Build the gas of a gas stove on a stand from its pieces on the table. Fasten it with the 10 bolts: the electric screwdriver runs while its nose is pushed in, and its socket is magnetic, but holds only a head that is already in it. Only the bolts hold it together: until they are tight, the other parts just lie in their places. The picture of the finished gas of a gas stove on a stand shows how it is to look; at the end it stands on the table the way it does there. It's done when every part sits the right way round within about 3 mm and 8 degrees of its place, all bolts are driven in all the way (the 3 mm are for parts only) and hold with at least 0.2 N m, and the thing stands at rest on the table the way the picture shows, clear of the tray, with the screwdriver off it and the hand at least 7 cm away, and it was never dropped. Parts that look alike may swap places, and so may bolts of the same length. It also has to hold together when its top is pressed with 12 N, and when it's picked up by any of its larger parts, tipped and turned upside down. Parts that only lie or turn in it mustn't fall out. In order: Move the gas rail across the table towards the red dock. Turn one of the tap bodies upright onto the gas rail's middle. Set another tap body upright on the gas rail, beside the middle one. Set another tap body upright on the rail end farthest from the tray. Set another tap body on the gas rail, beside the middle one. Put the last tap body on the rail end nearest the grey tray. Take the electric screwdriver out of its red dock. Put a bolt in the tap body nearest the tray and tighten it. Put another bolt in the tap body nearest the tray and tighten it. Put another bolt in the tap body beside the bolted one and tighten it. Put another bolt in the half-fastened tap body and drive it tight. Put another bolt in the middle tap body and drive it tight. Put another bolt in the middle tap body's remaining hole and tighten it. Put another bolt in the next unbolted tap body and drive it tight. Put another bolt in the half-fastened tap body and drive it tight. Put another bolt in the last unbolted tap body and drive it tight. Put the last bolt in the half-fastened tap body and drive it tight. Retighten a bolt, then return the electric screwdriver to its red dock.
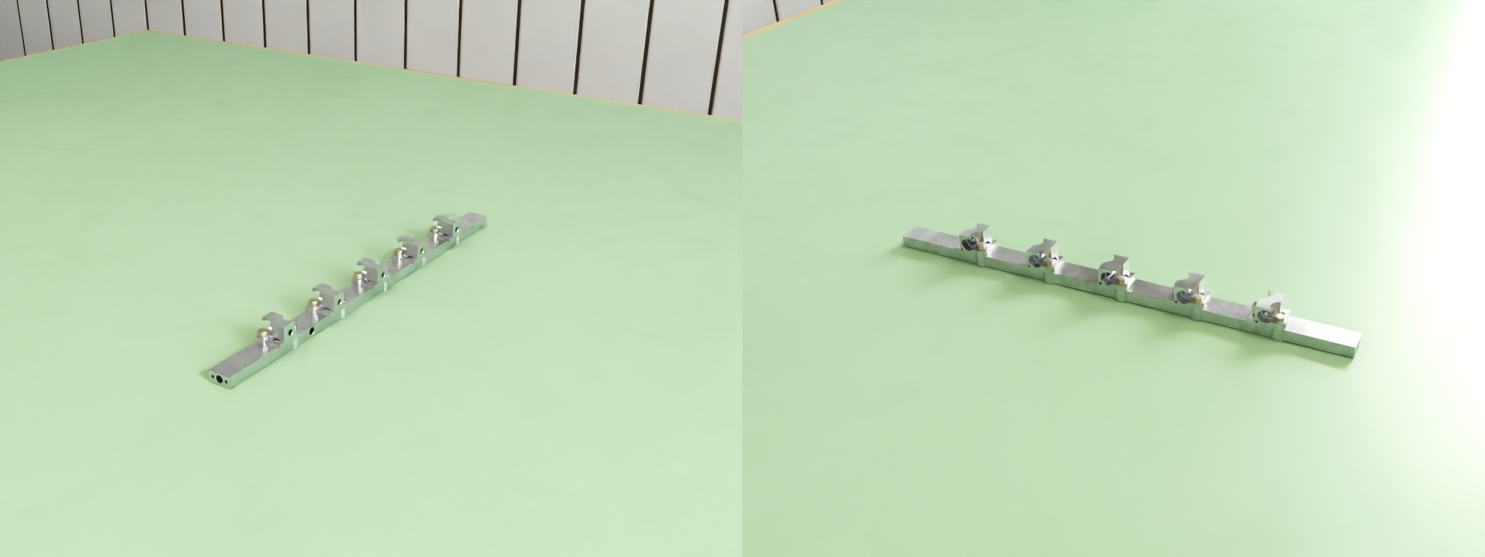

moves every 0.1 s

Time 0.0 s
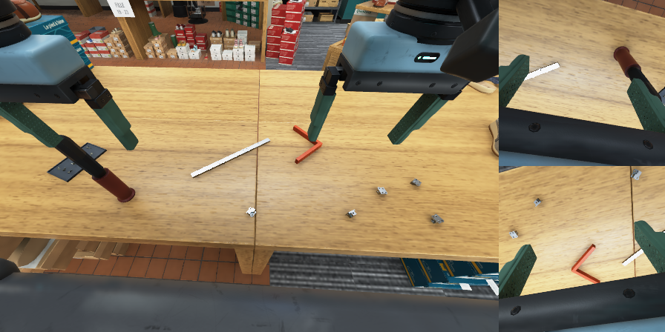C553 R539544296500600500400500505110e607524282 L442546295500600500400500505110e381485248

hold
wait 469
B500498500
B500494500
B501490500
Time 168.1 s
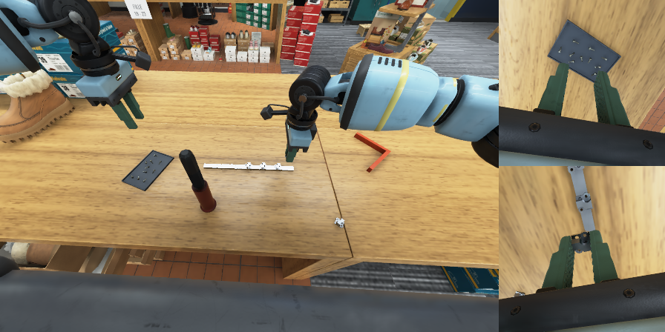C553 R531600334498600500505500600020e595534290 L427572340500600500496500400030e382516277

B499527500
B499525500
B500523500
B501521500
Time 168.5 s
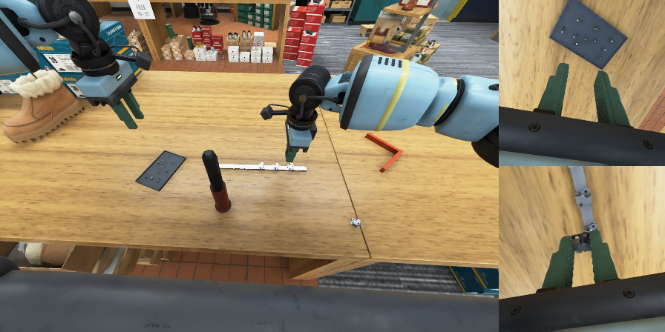C553 R531600334498600500505500600020e596534290 L427571340500600500496500400030e384516277

B500520500
B500518500
B500515500
B500513500
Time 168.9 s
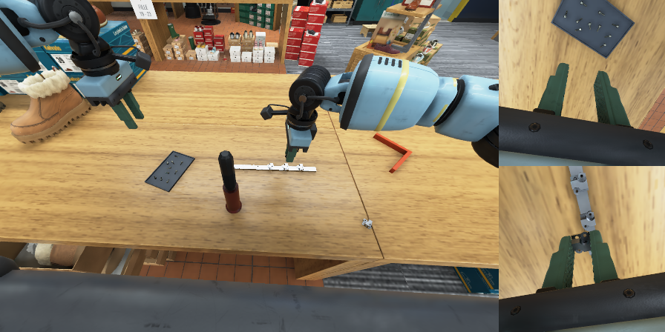C553 R531600334498600500505500600020e595534290 L427571340500600500496500400030e383516277

R501500500 B500511500
B500509500
B500507500
B500504500
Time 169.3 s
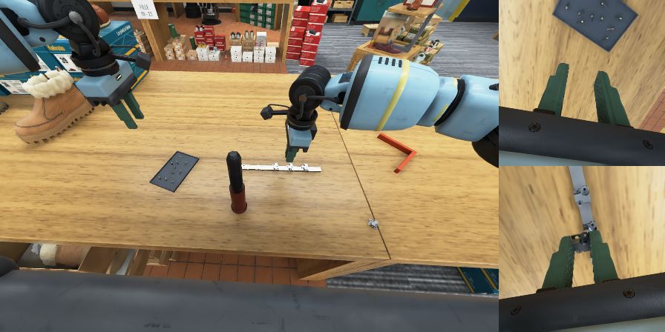C553 R531600334498600500505500600020e595534290 L427571340500600500496500400030e383516277

hold
hold
hold
hold
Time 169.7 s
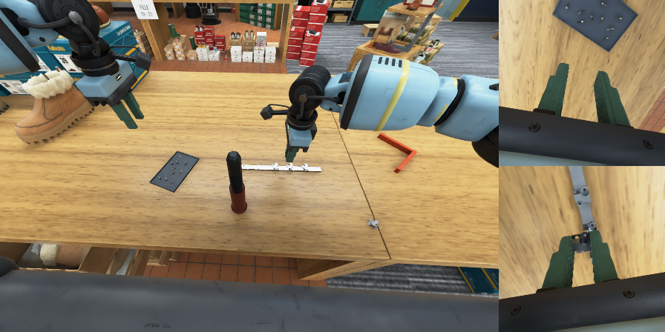C553 R531600334498600500505500600020e594534290 L427571340500600500496500400030e382516277

hold
hold
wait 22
R497501500
R489503502
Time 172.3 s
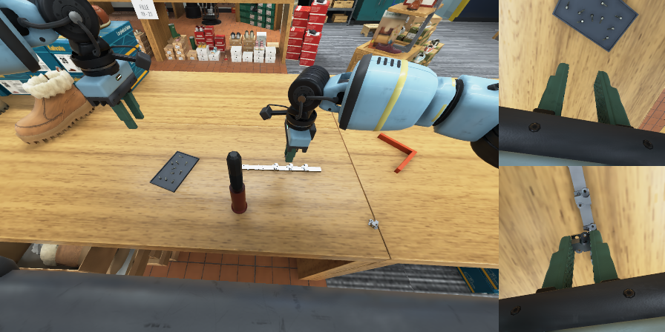C553 R530600334498600500505500600020e594534290 L427571340500600500496500400030e382516277

R479506504
R467509506
R460514507
R462520506
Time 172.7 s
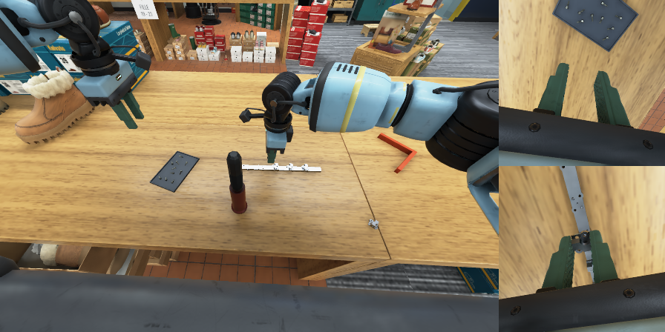C553 R516605337499600499505501600020e582537294 L427571340500600500496500400030e382515277

R471524504
R485522502
R496517500
R501509500
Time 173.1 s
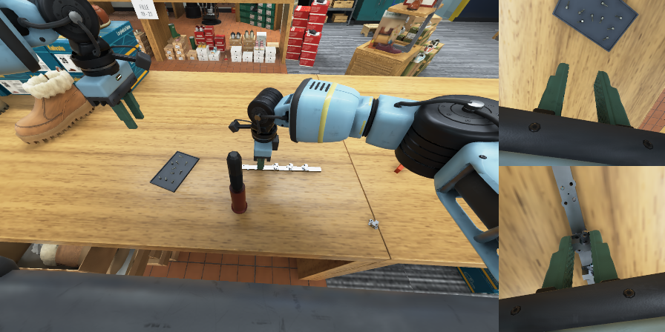C553 R510614337498600500505501600020e573543295 L427571340500600500496500400030e382516277

hold
hold
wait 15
R500501499
R499503498501500499500
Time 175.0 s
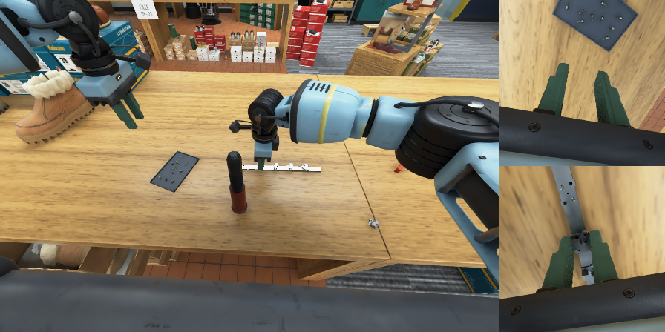C553 R510614337498600500505500600020e574543295 L427571340500600500496500400030e382516277

hold
R500503499
hold
R501502500
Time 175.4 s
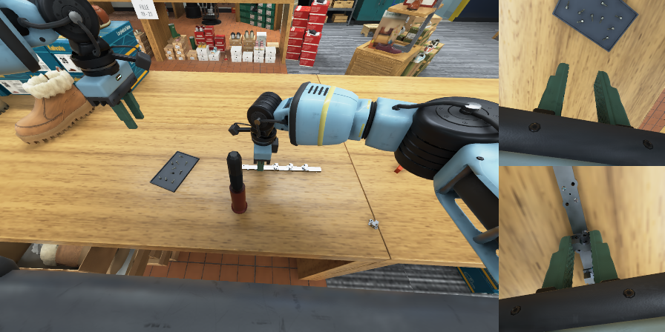C553 R510615337499600501505499600020e574544295 L427571340500600500496500400030e382516277

R500502500
hold
hold
R500501499
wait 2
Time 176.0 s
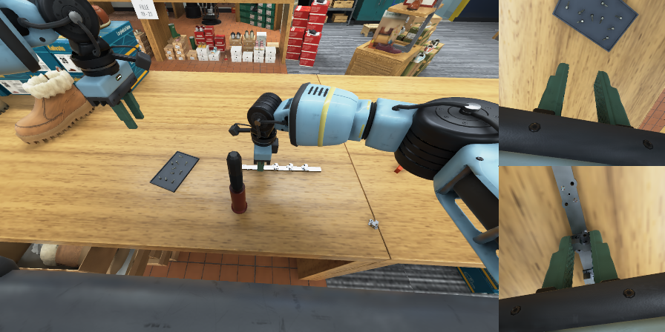C553 R510616337499600501505499600020e574544295 L427571340500600500496500400030e382516277

hold
hold
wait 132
R500501500500500500515
R500501500500500500511
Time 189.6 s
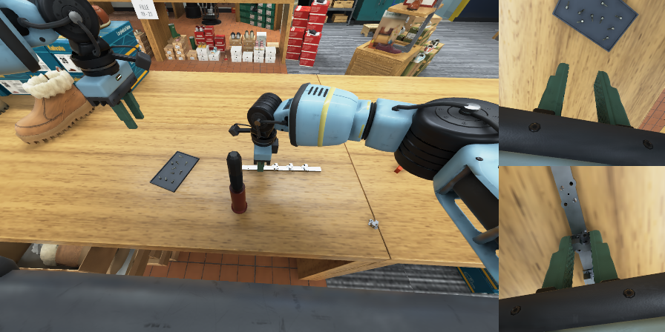C553 R510616337499600501505499600025e574544295 L427571340500600500496500400030e382516277

hold
hold
hold
R500494500
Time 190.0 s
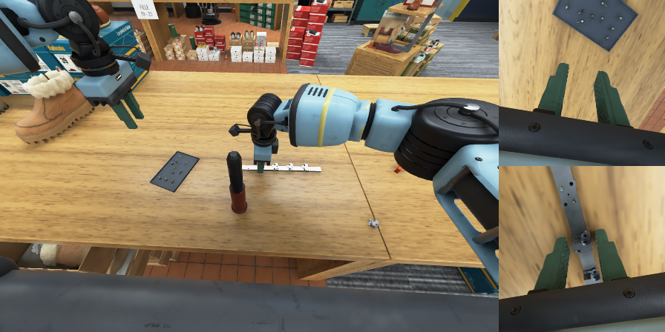C553 R510616337499600501505499600031e574544295 L427571340500600500496500400030e382516277

R500485500
R507478496500503500500
R519476489500508500500
R530481482499510500500e536483492
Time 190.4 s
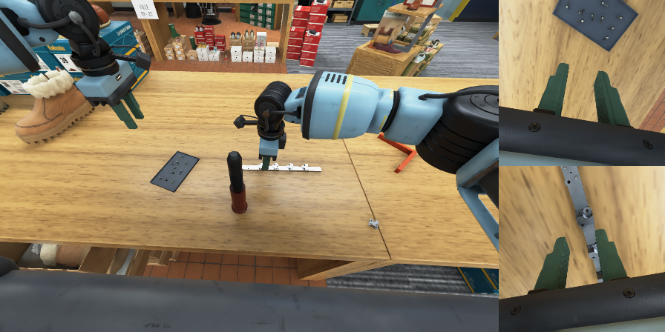C553 R516607334499600501513499599031e579539294 L427571340500600500496500400030e382516277

R539490477499510500500
R542496474500510500500
R542498472500510500504
R542498472499509500500
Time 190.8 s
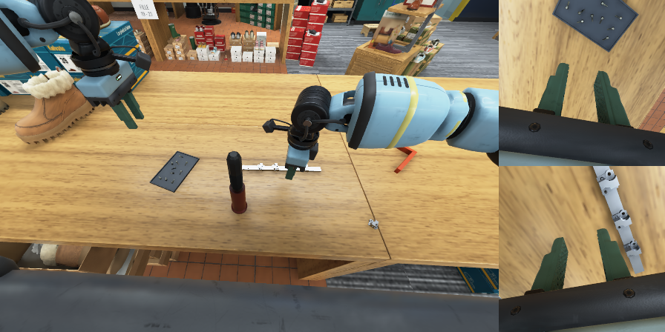C553 R534605322499600501527499596035e599535288 L427572340500600500496500400030e382516277

R542499473499509500497
R542499473499510500500
R542499473499510499500e538495470
R544498472499509499500 Le500500500
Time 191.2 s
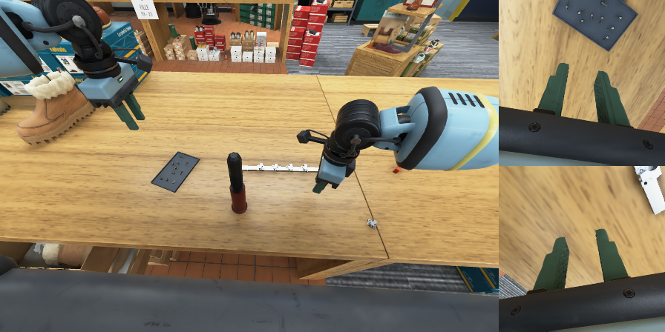C553 R552606311499600501541499591032e617536276 L427573341500600500496500400030e382517278

R545499473500509500500e538498462
R545501471499510500500
R543497474500510500505
R543501473499509499500
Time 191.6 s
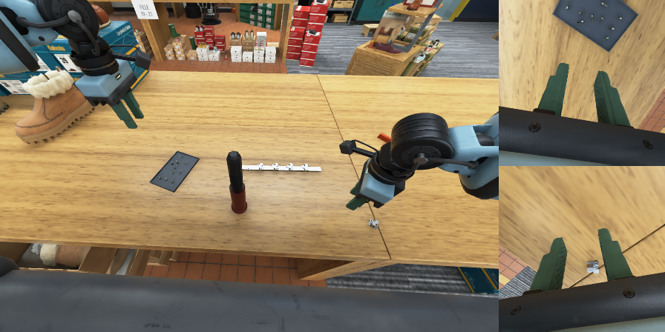C553 R569603300499600501553500585037e633534257 L427571340500600500496500400030e382515277

R544501474499509499497
R538507477500510500500
R528517481500510500500
R516521489499508499500
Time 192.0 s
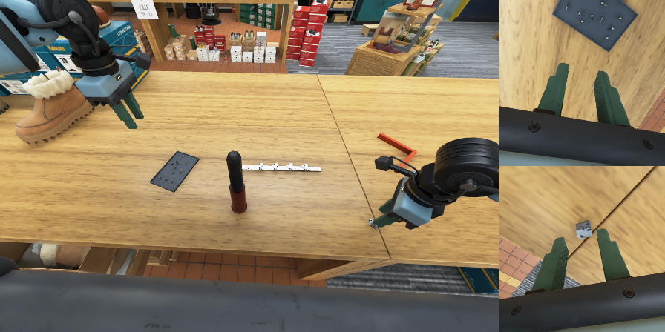C553 R586608289499600500566500575034e642538239 L427571340500600500496500400030e382516277

R506519497
R501513500500502500500
R500506500
hold
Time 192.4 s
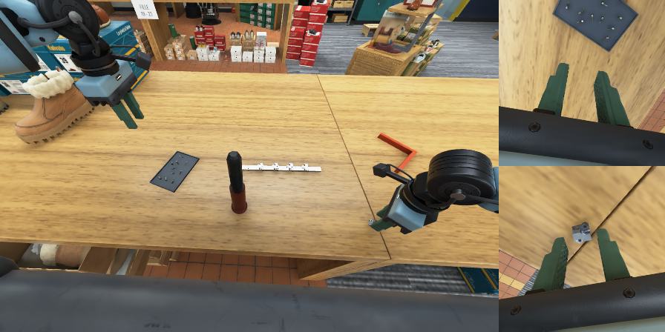C553 R587613288500600500568500573034e643540238 L427571340500600500496500400030e382516277

hold
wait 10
R500501500
R499507500500499500500
R499511501e498499505
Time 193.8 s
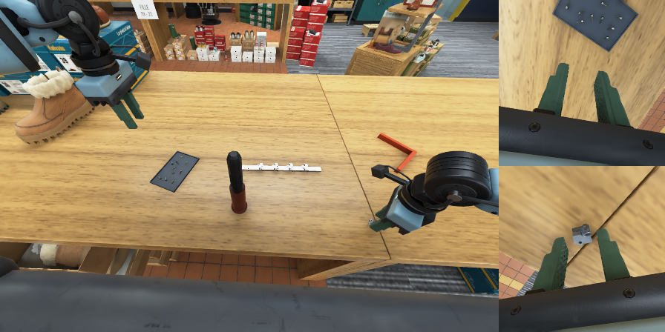C553 R587615289500600500567500574034e642540238 L427572340500600500496500400030e382516277

R499511501
R499508500
hold
R500501500
